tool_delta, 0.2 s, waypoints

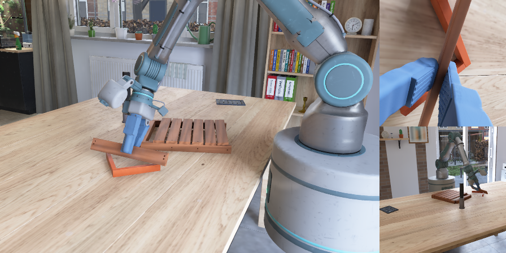R -163 351 831, -21 87 -46, -35 -50 -79, 8. Base. Camera 405, 1 32 95, 100 -3 0

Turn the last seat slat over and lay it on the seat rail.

R499499498528500500492 B500500500
